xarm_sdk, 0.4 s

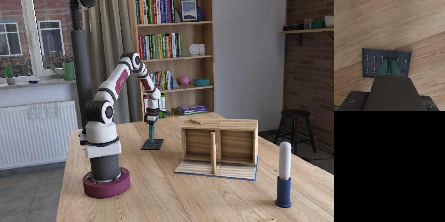R 253 392 21, -11 5 -99, 43 90 0, 10. Camera -18 -1036 523, 24 94 -23, 96 -26 -6
arm.set_servo_cartesian([253.4, 391.6, 21.2, 179.9, -6.8, 154.7])
arm.set_gripper_position(110)

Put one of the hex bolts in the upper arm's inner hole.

arm.set_servo_cartesian([252.9, 392.4, 12.9, 180.0, -6.8, 153.9])
arm.set_gripper_position(4)
